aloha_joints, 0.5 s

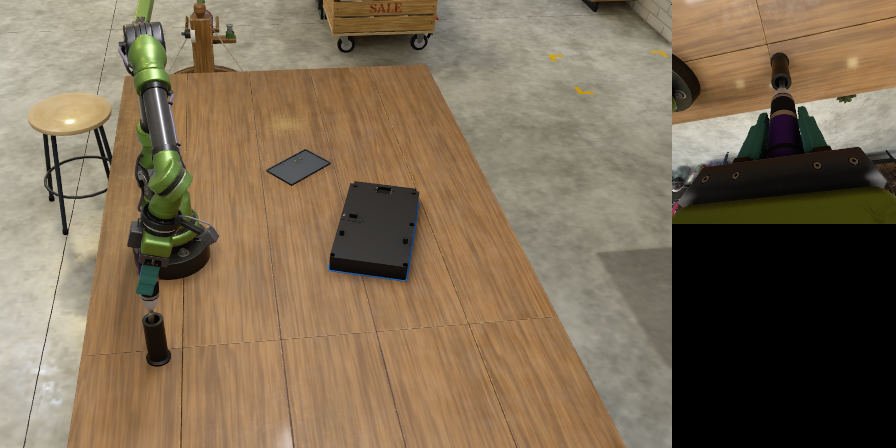R joints 64 -1 -18 118 -41 79 83, -21 -310 964, -29 0 -96, 1 -100 0, 39. Camera 143 -1389 1902, 13 78 -61, 99 -14 3
[1.118, -0.017, -0.308, 2.052, -0.721, 1.382, 1.457, 0.41]

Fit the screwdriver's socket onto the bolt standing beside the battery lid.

[0.862, -0.048, -0.435, 1.800, -0.849, 1.740, 1.267, 0.31]
